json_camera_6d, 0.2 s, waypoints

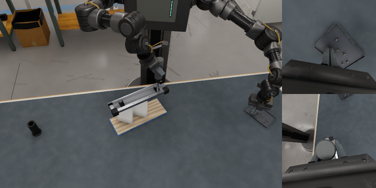R 84 -111 1056, 47 38 80, 41 71 -57, 37. L 629 100 1306, 0 62 78, 94 27 -21, 2. Base. Camera 1099, 1 -62 -78
{"right": {"position": [0.084, -0.111, 1.056], "rotation": [0.785, -0.593, -0.180, 0.407, 0.712, -0.572], "gripper": 0.037}, "left": {"position": [0.629, 0.100, 1.306], "rotation": [0.342, -0.736, 0.584, 0.940, 0.271, -0.208], "gripper": 0.002}, "base": [0.000, 0.000, 0.000]}

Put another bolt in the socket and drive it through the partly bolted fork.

{"right": {"position": [0.084, -0.106, 1.060], "rotation": [0.782, -0.594, -0.188, 0.408, 0.716, -0.567], "gripper": 0.027}, "left": {"position": [0.630, 0.105, 1.311], "rotation": [0.340, -0.735, 0.586, 0.940, 0.270, -0.207], "gripper": 0.000}, "base": [0.000, 0.000, -0.001]}
